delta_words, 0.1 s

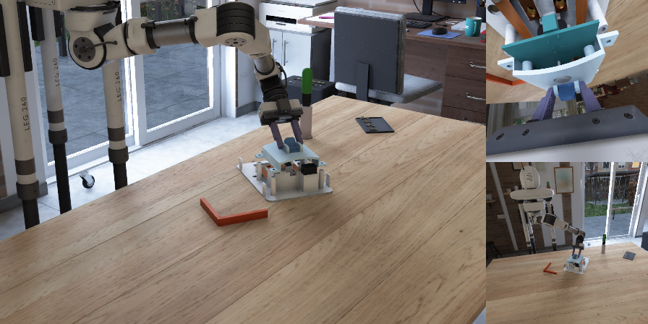R 126 655 1762, 25 66 -71, 94 0 33, 45. Base. Camera 779, 0 37 93, 100 0 0

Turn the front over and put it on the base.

R down 4 tipaway 0 close 10 B500500500
